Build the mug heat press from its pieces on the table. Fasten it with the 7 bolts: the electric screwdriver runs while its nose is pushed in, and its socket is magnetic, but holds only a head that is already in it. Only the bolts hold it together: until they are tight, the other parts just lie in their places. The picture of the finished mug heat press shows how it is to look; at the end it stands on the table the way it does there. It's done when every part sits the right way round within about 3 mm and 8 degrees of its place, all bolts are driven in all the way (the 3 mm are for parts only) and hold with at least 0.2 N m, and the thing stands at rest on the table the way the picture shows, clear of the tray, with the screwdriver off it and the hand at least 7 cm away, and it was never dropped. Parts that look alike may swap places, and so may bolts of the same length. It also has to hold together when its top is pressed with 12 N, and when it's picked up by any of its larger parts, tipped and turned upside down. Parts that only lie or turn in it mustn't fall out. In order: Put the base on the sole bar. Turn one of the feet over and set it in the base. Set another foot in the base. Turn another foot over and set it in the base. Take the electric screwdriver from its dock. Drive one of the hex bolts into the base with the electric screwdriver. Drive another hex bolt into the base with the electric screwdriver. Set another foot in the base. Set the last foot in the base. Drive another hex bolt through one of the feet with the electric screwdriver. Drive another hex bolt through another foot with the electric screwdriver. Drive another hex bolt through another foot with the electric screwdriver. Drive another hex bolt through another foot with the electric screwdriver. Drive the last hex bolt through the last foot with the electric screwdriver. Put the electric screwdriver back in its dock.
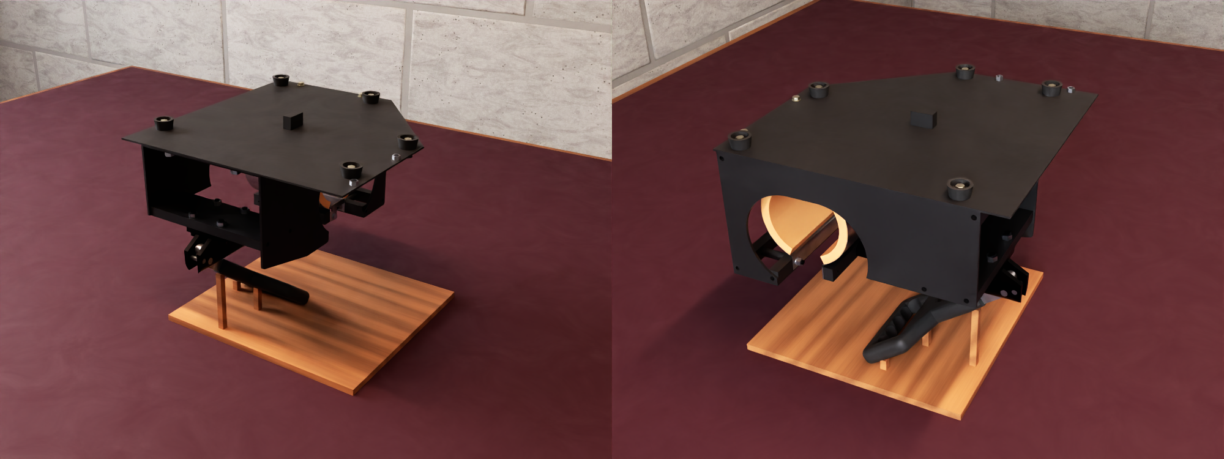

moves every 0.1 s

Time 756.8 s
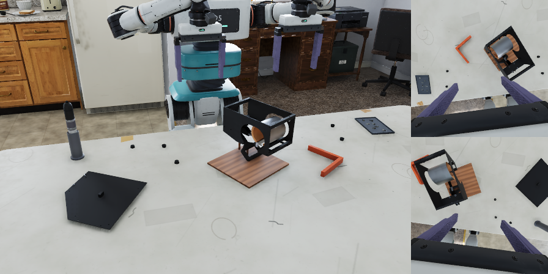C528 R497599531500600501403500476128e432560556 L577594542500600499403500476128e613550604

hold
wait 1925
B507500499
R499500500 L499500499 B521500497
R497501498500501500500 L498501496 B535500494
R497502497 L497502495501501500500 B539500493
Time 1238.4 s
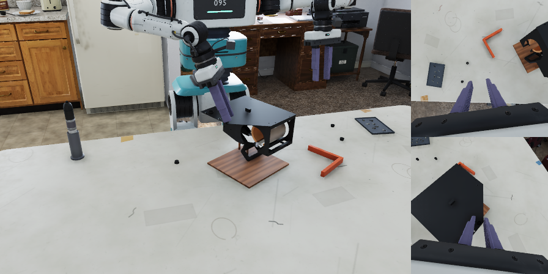C528 R519618495537592489473500404025e430549542 L610612567507598484408500461040e646548640

R497486500500501500500
R493483500501503501500e496487502
R483482497501505503500
R470485492501508504500
R464494488503513506500
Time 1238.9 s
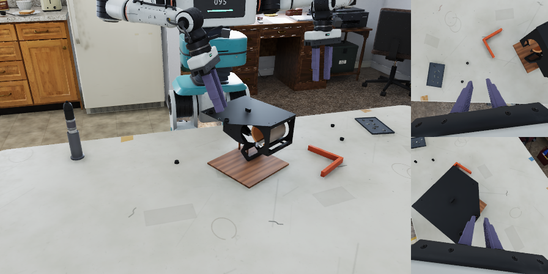C528 R513610494534593488467499405025e426544544 L610612567507598483408500461040e646548640

R466504485505518509504
R474514488507523512500
R481522495509528514500e526496493
R484524503511531513500
R486522508513532512497
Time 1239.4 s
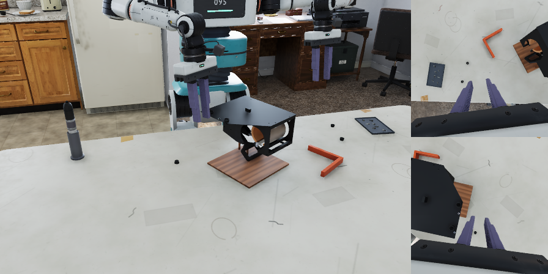C528 R498617489507599493427501432029e434542541 L610612567507598484408500461040e646548640

R487520511515532511500
R489517512516533509500
R490515512517533507508e526514497
R490515512518532504500
R491515512518532502500
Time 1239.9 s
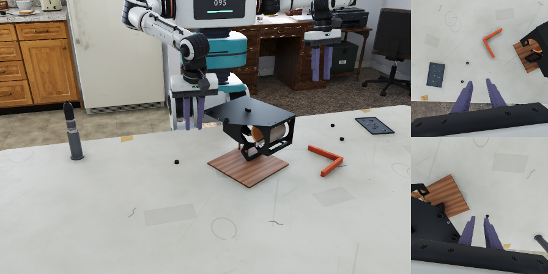C528 R491627496497597525401500489027e449550539 L610612567507598484408500461040e646548640

R491515512518532500500
R491515512517532497500
R491515511517533495500
R490515511517533493500
R491517511515532490500e459520507
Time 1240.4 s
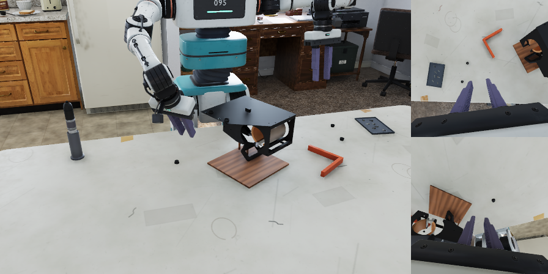C528 R486635502528582549413500550027e446564540 L610612567507598483408500461040e646548640

R491518512514532488500
R490519513513533487500
R489524514511532486500
R489531514508531485500
R490534512506526487500e457533538
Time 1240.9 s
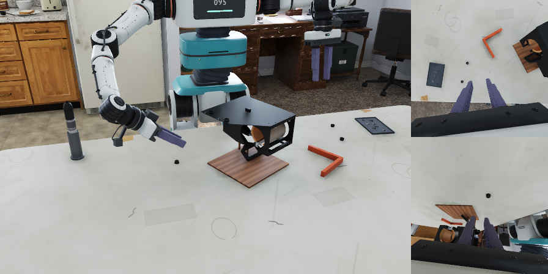C528 R481646509569561538453499588027e414577553 L610612567507598483408500461040e646548640

R493533508503518490500
R497528504501511494500e494525518
R498520501
R499512500
R501505500500500500500
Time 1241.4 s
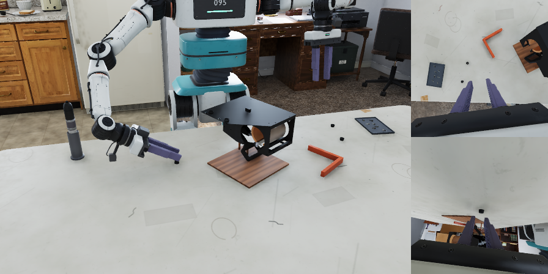C528 R478661512584550521476500597027e410589561 L610612567507598483408500461040e646548640

hold
hold
hold
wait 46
R499500500
R498502501
